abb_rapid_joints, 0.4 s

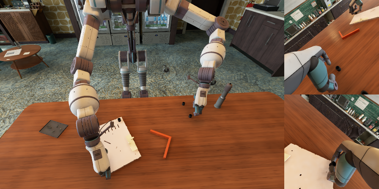R joints 55 16 -40 56 33 -51 5, 888 -136 785, 0 0 -100, 96 29 0, 6, tips 24 38 133, 27 73 135, 9 56 78. L joints 28 69 -46 105 46 -37 27, 577 413 813, 0 0 -100, -97 26 0, 23, tips 24 -28 133, 25 -88 135, 9 -54 93. Torso joints 554. Base. Camera 1112 38 1487, -73 3 -68, 5 100 -2
T_ROB_R: MoveAbsJ [54.7,16.2,-39.5,55.9,33.5,-50.7,4.9], vmax, fine, tool0;
T_ROB_R: g_MoveTo 6.3;
T_ROB_R: Set_thumb [24.3,37.7,132.8];
T_ROB_R: Set_index [26.9,72.5,135.1];
T_ROB_R: Set_middle [8.7,56.3,78.4];
T_ROB_L: MoveAbsJ [28.3,69.3,-45.8,105.4,46.1,-36.6,26.6], vmax, fine, tool0;
T_ROB_L: g_MoveTo 22.9;
T_ROB_L: Set_thumb [23.9,-28.1,133.2];
T_ROB_L: Set_index [25.2,-88.3,134.9];
T_ROB_L: Set_middle [8.7,-54.4,92.6];
Set_torso [554.2];
Set_base [0.0,0.0,0.0];

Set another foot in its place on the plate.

T_ROB_R: MoveAbsJ [54.8,15.8,-39.6,54.5,33.6,-49.7,4.3], vmax, fine, tool0;
T_ROB_R: g_MoveTo 0.0;
T_ROB_R: Set_thumb [25.1,42.3,131.5];
T_ROB_R: Set_index [27.4,67.0,132.8];
T_ROB_R: Set_middle [8.8,56.4,78.5];
T_ROB_L: MoveAbsJ [28.3,69.4,-45.8,105.4,46.1,-36.5,26.6], vmax, fine, tool0;
T_ROB_L: g_MoveTo 23.0;
T_ROB_L: Set_thumb [23.9,-27.9,133.2];
T_ROB_L: Set_index [25.3,-88.3,134.8];
T_ROB_L: Set_middle [8.7,-54.4,92.7];
Set_base [-0.1,0.0,0.0];
